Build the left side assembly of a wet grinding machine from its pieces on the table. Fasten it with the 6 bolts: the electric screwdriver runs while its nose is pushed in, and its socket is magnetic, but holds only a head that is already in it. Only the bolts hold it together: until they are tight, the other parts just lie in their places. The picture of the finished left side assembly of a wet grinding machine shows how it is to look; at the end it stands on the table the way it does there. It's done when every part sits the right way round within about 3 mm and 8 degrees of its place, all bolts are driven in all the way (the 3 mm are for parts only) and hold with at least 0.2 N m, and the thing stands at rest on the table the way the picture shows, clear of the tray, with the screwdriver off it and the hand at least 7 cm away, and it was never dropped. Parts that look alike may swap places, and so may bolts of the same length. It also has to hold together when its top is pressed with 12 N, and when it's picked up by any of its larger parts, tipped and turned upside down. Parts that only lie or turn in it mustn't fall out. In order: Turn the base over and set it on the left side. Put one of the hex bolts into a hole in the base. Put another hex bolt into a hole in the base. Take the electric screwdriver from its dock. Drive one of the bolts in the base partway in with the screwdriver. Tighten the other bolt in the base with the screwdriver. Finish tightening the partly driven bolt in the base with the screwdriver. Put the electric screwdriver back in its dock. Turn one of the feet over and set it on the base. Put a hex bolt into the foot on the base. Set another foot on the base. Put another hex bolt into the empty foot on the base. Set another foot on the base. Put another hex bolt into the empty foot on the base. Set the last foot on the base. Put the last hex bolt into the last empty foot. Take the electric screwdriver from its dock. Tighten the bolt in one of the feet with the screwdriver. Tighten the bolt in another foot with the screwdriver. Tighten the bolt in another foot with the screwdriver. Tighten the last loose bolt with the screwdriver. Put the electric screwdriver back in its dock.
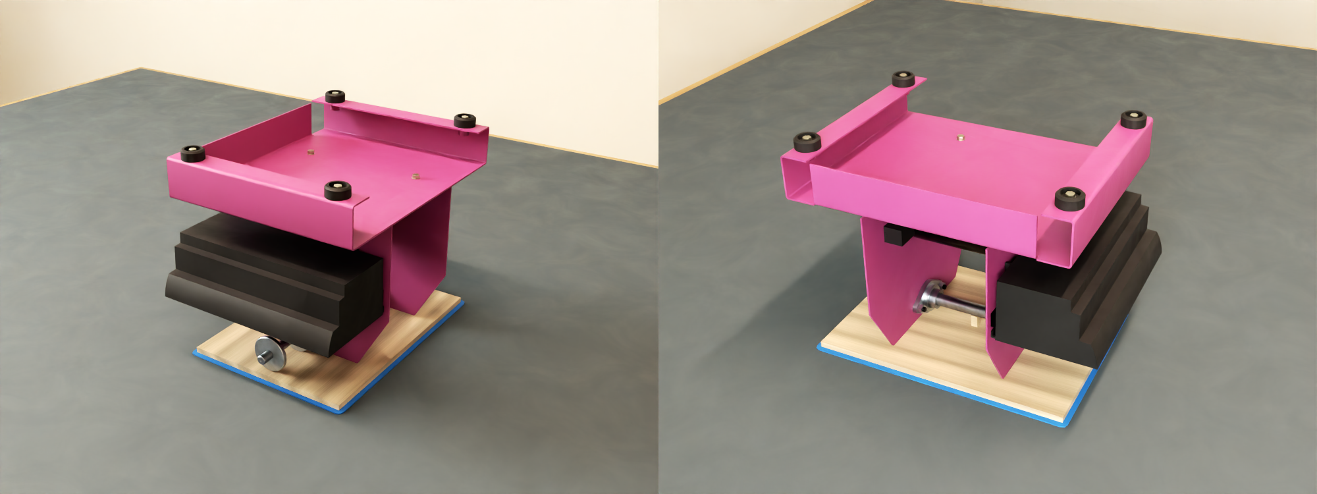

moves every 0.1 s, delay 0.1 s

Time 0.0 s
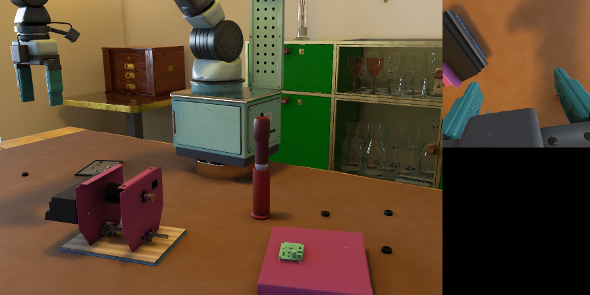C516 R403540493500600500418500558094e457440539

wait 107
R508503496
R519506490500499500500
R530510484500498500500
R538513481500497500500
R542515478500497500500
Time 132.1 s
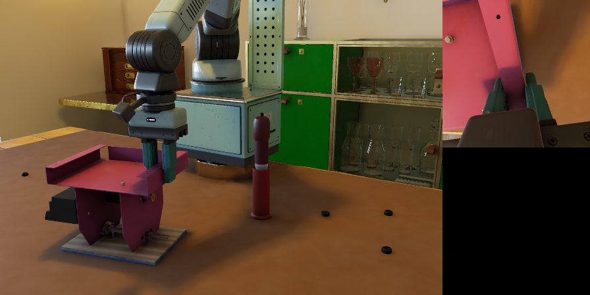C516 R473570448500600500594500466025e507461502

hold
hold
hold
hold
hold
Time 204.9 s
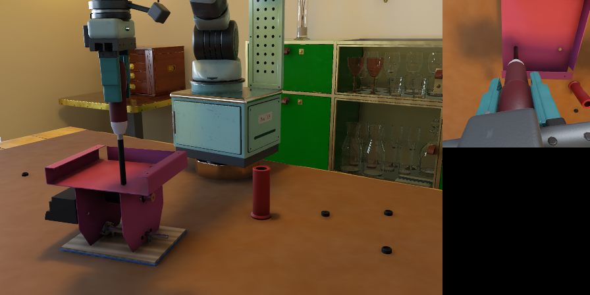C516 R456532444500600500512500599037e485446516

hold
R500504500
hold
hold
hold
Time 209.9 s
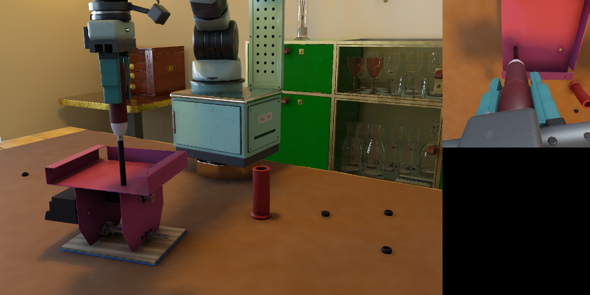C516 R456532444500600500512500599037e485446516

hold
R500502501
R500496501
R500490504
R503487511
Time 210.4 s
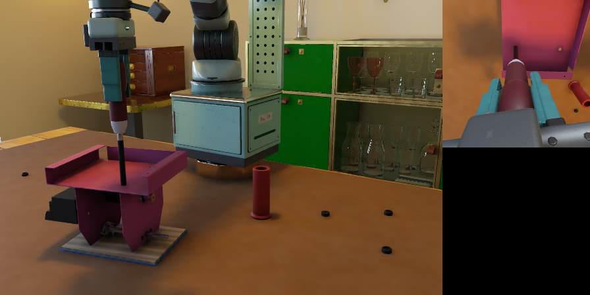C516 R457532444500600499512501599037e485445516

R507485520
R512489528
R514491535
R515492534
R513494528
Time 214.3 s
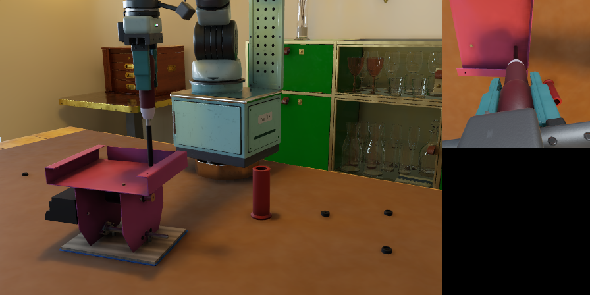C516 R465530469500600500512500599037e491431535

hold
hold
R499500498
hold
R502500500
R503500502
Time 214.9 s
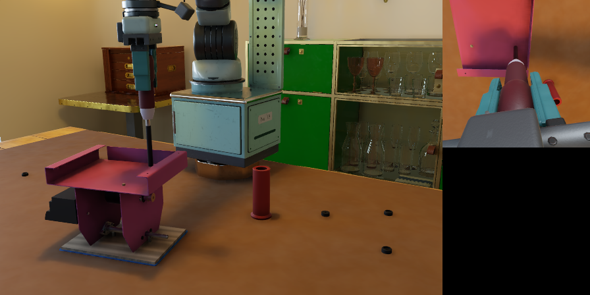C516 R465531469500600500512500599037e490431535

R500500501
R497500500
R499500498
R503500498
R502500501
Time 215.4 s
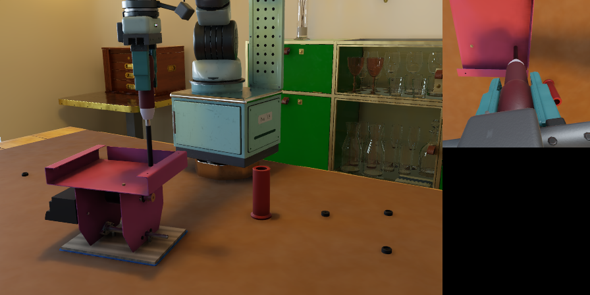C516 R465531469500600500512500599037e490431535

R500500504
R499500502
R500500499
hold
hold
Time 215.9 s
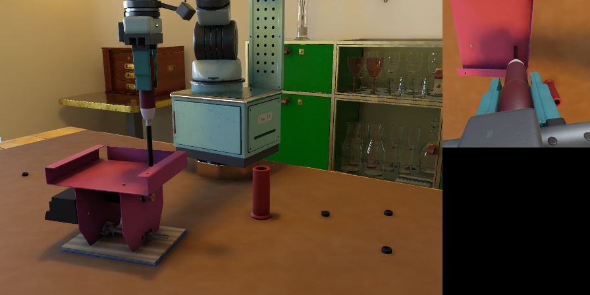C516 R465531469500600499512501599037e491431535

hold
hold
hold
hold
R500501500
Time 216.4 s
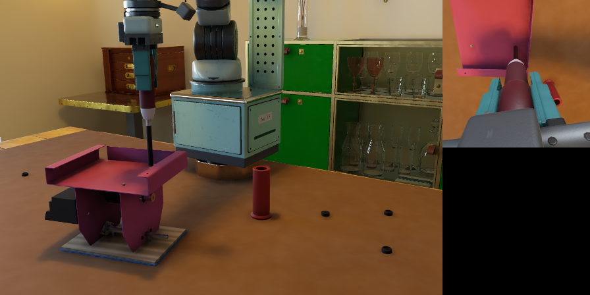C516 R465531469500600500512500599037e491431535

R500503500
hold
hold
R500503500
hold
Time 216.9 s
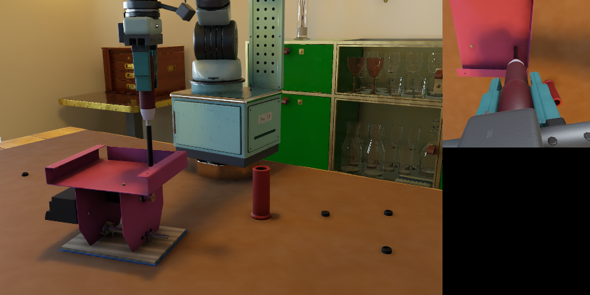C516 R465531469500600500512500599037e491431535

hold
R501503500
hold
R500503500
R500503500
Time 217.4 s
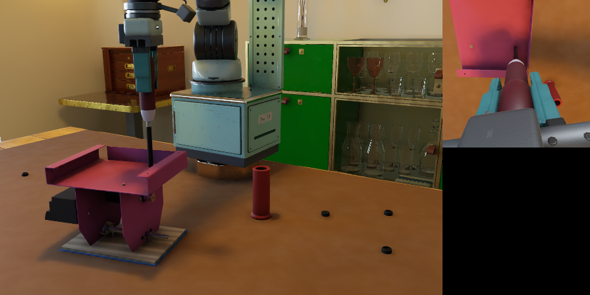C516 R465531469499600500512500599036e491431535

hold
hold
R500503500
hold
R500503500
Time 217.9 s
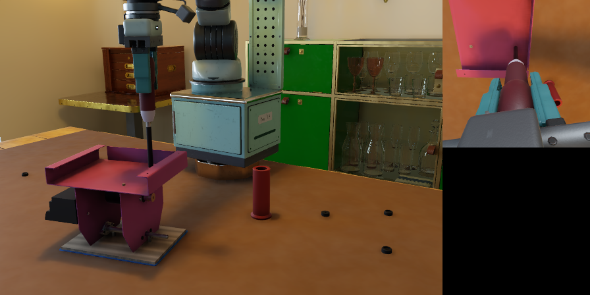C516 R465532469500600500512500599036e491431535

hold
R501503500
hold
R500503500
R500503500
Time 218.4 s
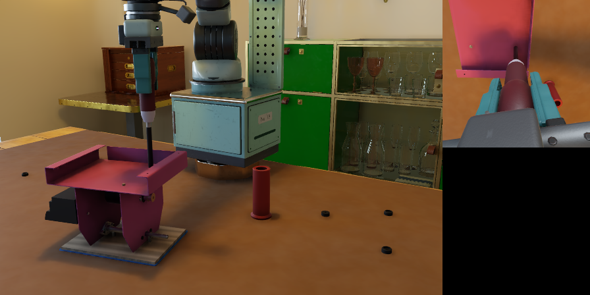C516 R465532469499600500512500599036e491431534

hold
R501503500
hold
R500503500
R500503500
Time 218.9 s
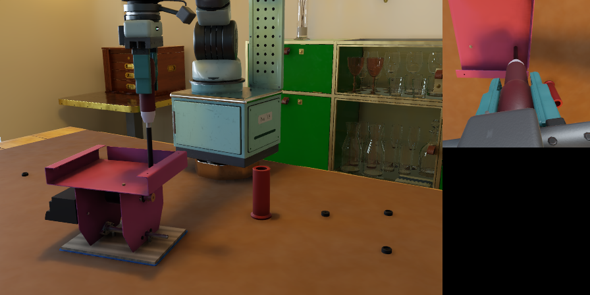C516 R465532469499600500512500599036e491431534

hold
hold
hold
hold
hold
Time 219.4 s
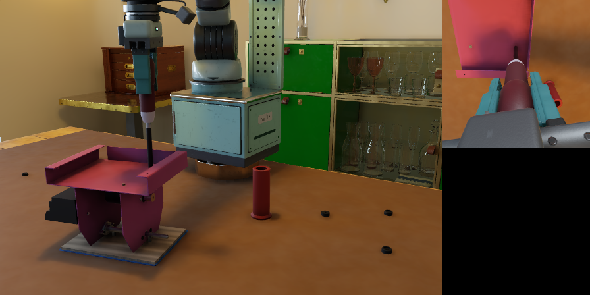C516 R465532469500600500512500599036e490431534

hold
hold
R501503500
hold
hold
R500503500
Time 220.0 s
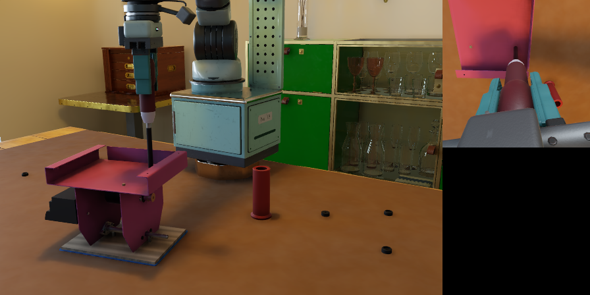C516 R465532469499600500512500599036e491431534

hold
hold
R501504500
hold
hold
hold
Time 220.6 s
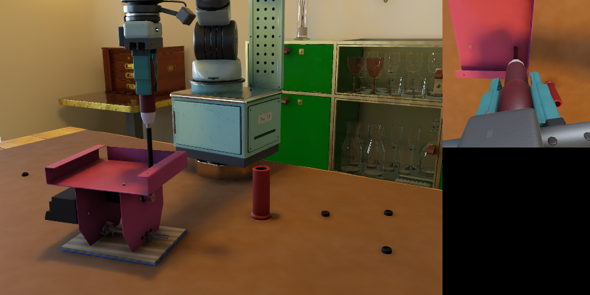C516 R465533469499600500512500599036e491431534

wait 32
R500499500
R500492500
R502485501
R506479501
R513478503
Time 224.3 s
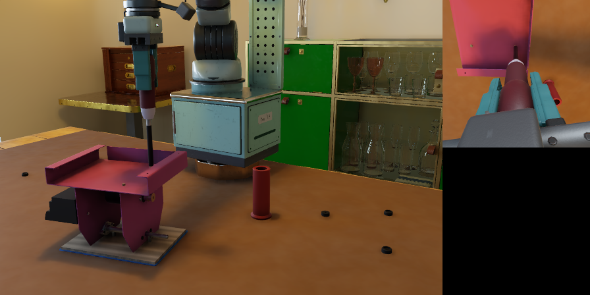C516 R466529469500600500512500599036e491430536

R524475507
R535475510
R542479511
R546483509
R548487507
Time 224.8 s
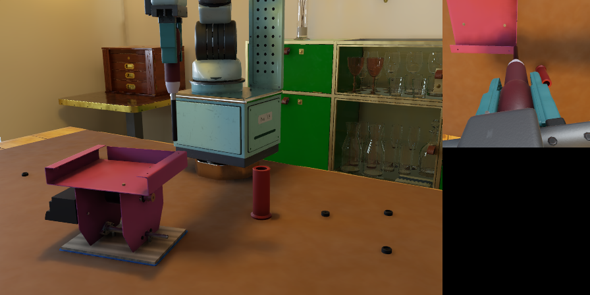C516 R480517473500600500512501599036e496425546

R548493506
R548498509
R548504514
R545509517
R541515518
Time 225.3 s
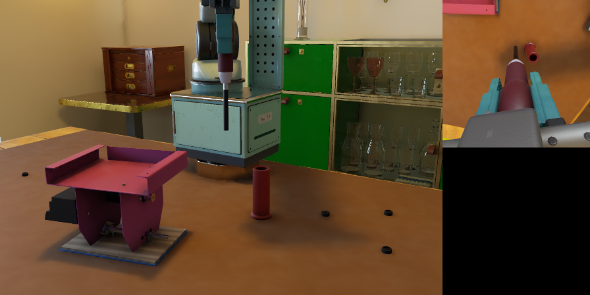C516 R507515479500600500512500599036e502423554

R533520517
R522523513
R514526509
R508529505
R504529501
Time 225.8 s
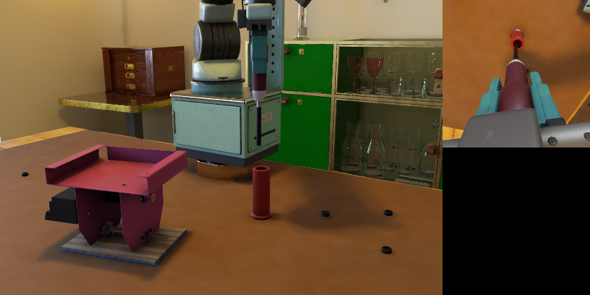C516 R522527487500600500512500599036e505423553

R502528500
R500528501
R500528501
R501529501
R501530500
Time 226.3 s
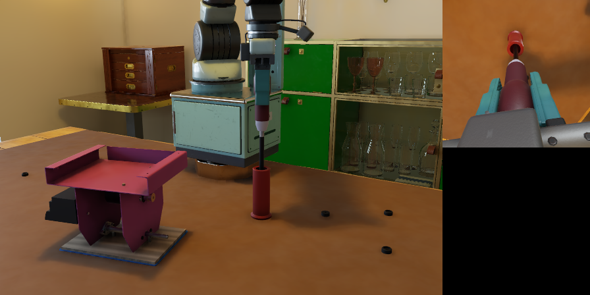C516 R523542488500600500512500599036e508427543

R500529500
R499526500
R499521500
R500514500
R500506500
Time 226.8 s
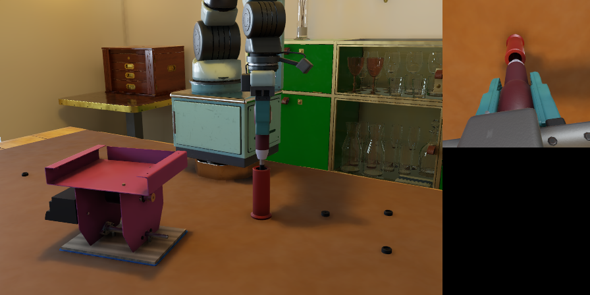C516 R524559487500600500512500599036e511433532

R500501500
hold
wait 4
R500500500
R499502500
R499503500
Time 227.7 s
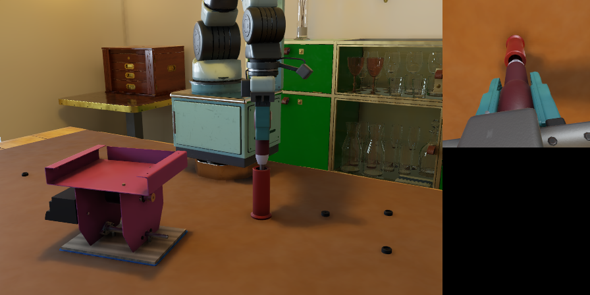C516 R524560487500600500512500599036e512434531

R499503500
R499504500
R500504499
R501503499
R501503500
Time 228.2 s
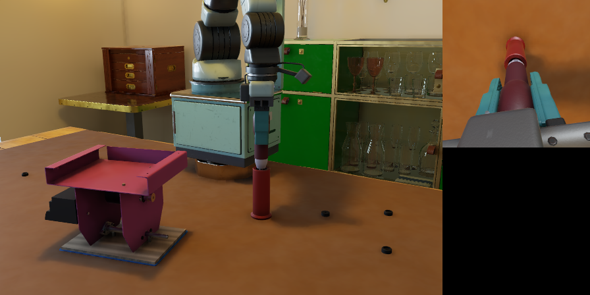C516 R523563487500600500512500599036e512435529

R500504500
R500504500
R500502499
hold
R500500500
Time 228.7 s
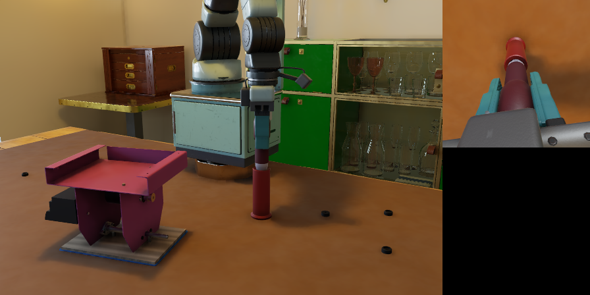C516 R523565487500600500512500599036e513436527

hold
hold
R500500500500500500534
hold
hold
hold
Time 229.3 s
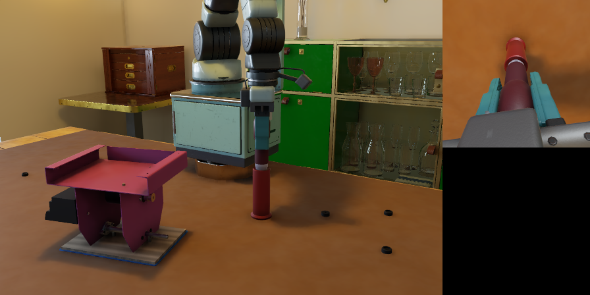C516 R523566487500600500512500599043e513436527

hold
R500500500
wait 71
R500498500
R500487500
R500475499
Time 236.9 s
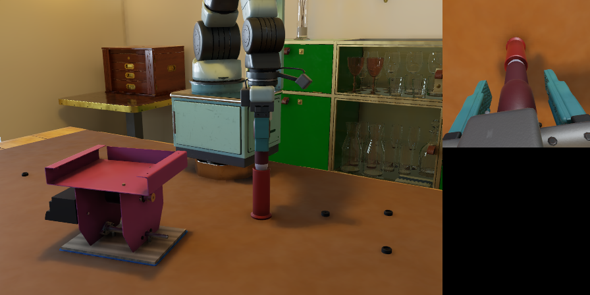C516 R523565487500600500512500599070e513436527

R500469500
R500467501500497500500
R501468500500487497500
R503471499501477494500
R507474499501471492500
